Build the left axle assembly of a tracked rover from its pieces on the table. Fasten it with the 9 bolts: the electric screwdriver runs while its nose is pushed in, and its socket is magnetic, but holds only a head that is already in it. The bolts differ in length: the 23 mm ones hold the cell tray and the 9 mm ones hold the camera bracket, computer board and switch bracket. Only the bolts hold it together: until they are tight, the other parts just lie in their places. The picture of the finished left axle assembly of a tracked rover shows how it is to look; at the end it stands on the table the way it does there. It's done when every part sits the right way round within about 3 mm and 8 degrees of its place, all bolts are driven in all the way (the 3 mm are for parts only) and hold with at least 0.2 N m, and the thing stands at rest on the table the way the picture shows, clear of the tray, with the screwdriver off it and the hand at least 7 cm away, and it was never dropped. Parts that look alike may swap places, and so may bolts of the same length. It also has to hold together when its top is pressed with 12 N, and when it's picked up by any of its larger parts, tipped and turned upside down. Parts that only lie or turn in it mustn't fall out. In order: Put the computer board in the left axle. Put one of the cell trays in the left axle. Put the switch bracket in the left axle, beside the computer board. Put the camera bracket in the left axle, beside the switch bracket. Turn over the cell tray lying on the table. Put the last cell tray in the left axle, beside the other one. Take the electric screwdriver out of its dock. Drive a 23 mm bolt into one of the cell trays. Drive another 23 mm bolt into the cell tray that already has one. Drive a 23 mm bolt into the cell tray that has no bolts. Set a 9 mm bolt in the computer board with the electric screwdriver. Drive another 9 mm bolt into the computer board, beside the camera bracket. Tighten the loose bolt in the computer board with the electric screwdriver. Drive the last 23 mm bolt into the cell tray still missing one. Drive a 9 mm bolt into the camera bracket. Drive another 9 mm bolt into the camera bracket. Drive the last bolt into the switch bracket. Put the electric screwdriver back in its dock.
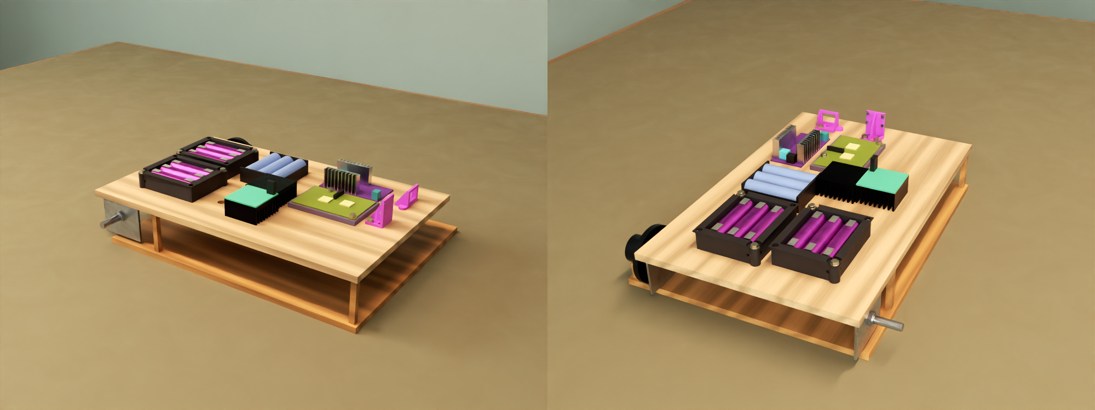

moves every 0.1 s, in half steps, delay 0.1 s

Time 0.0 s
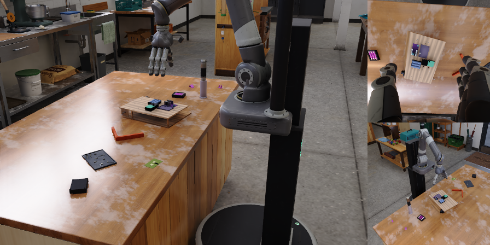C523 R472617694500600500467500406152t500408676i530590678m500590678r470590678e545513638

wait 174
Ri500506497r500506497
Ri500517492r500517492
Ri500522488r500522488
Ri500522487r500522487
Ri500517488r500517488
Ri500513490r500513490
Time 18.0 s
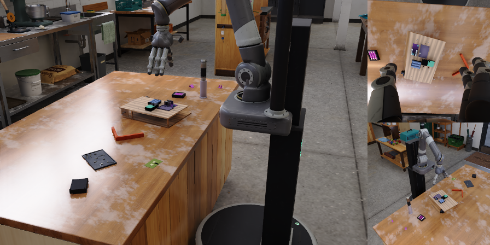C523 R472617694500600500467500406152t500407676i530612667m500590678r470612667e545513638

hold
hold
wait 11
R500500498t500505500m500495500
R500502490t500505502i500499501m500492503r500499501
R499508476t500515505i500496503m500475506r500496503
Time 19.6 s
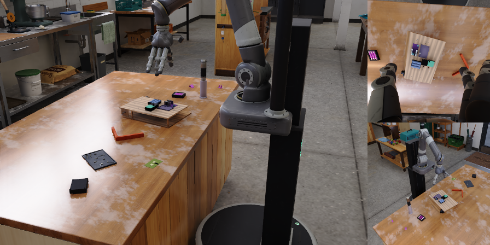C523 R472617694500600500467500406152t500409676i530625657m500589678r470625657e545513638

R498516452t500526506i500493506m500458506r500493506
R495522430i500492506m500464504r500492506
R494524416t500523502i500492506m500468499r500492506
R494528410t500514499i500492506m500485497r500492506
R494530408t500488494i500499501m500520494r500499501
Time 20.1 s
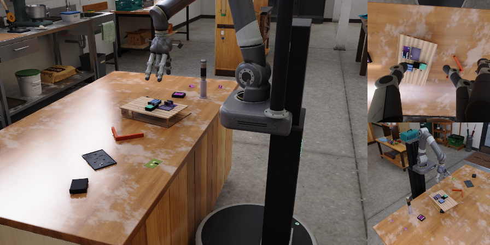C523 R472621680500600500467501406085t500435683i530616664m500544685r470616664e548511633

R493530406t500495494i500511491m500522495r500511491
R495528404t500491495m500527496
R495528404t500505497m500506498
R493530404t500500498m500506499
R493532404
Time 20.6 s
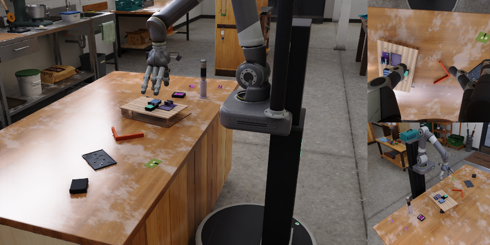C523 R470630654500600501467501406107t500433677i530623658m500563679r470623658e550510627

R491532406
R491532406t500505500m500496500
R491532406m500496500
R495530406t500506500m500491500
R496530408t500503500m500496500
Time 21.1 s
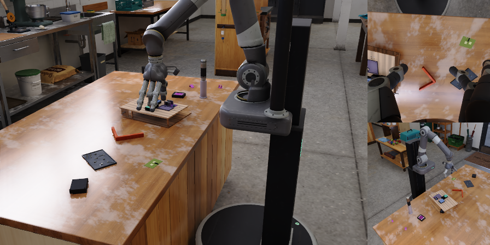C523 R468639627501600501467501406102t500437676i530624657m500562678r470624657e547511624

R494532408m500496500
R491530404t500501500m500497500
R493528402t500502500
R493528406t500504500
R494528410t500503500m500494500
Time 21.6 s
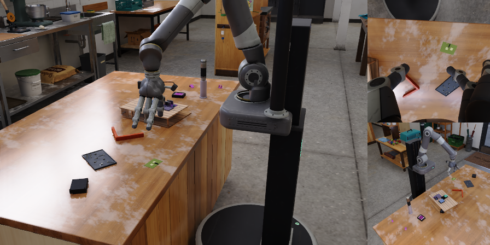C523 R466647601501600501467501406093t500440676i530624657m500556678r470624657e538513620

R494526418t500511500i500495504m500482498r500495504
R495522430t500519499i500493506m500470496r500493506
R498514454t500499500i500501499m500506500r500501499
R499508476t500494500
Ri500505496r500505496
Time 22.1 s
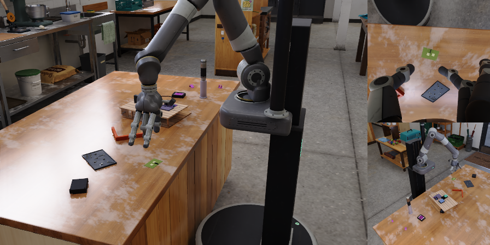C523 R465654581501600501467501406059t500453676i530620661m500535677r470620661e528517615

R500500498
Rm500502500
hold
hold
R500502502
R500514500e500514500
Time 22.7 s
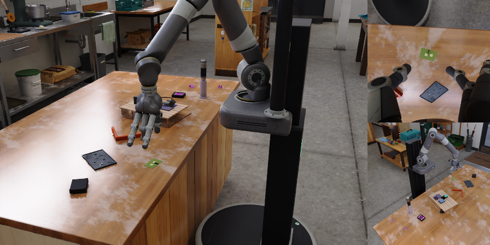C523 R464654580500600500467500406087t500444676i530625657m500554678r470625657e528517614

R500532500e502532500
R500544500e502546500
R500544500e502546500
R500536500e502538500
R500520500
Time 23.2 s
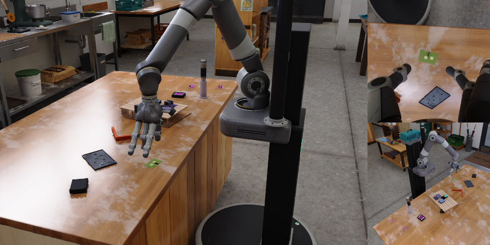C523 R465664580500600500467500406087t500444676i530625657m500554678r470625657e528526614

hold
hold
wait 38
Rt500501500m500499500
R502502500500502500500t500509500m500491500
R502506500500506500500t500512500m500488500
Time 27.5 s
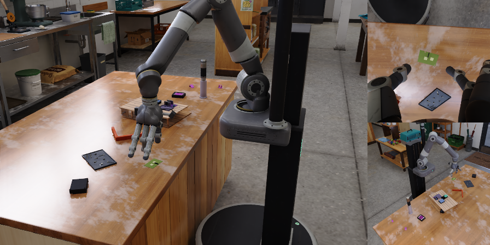C523 R465666580500600500467500406087t500444676i530625657m500554678r470625657e527528614

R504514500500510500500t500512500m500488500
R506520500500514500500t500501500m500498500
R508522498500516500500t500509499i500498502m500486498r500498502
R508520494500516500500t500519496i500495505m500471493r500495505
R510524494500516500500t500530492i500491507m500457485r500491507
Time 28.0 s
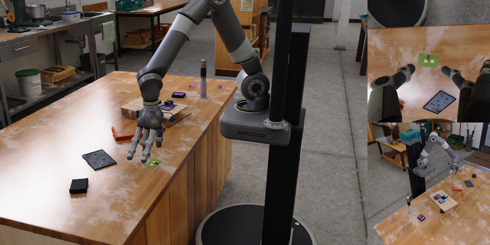C523 R466670579500600500457500410063t500455676i530624657m500541678r470624657e526529613

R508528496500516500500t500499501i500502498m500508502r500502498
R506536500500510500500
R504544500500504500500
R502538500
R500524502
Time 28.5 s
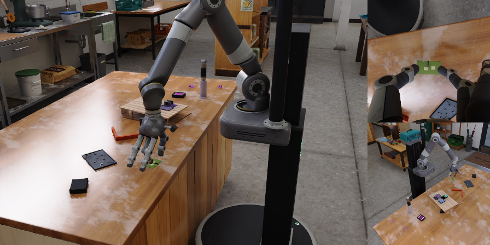C523 R467679578501600500447501415050t500462675i530624658m500536678r470624658e520532610

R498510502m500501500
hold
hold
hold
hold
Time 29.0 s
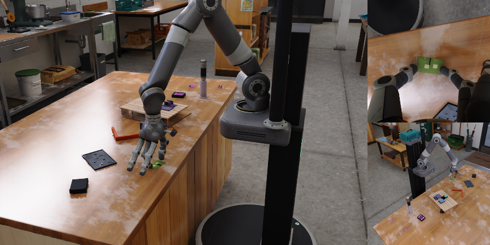C523 R467682579501600500447501415055t500460676i530625657m500538678r470625657e518534610

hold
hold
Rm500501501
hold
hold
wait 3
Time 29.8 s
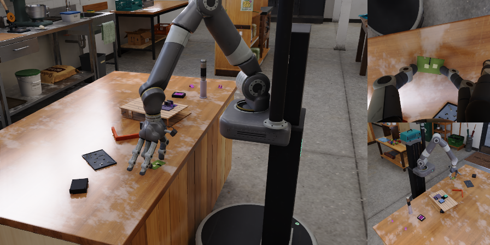C523 R467682579501600500447500415055t500460676i530625657m500538678r470625657e518534610

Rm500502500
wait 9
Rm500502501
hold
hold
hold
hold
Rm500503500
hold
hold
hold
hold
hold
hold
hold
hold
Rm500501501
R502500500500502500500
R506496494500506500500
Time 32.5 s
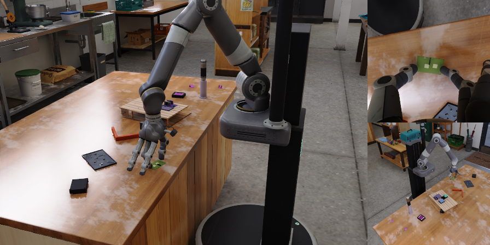C523 R467682579501600500447500415056t500460676i530625657m500539678r470625657e518534610

R511490487500510500500m500501500
R515492485500510500500m500499500
R513500487500510500500m500499499
R506506492
R502510498500502500500
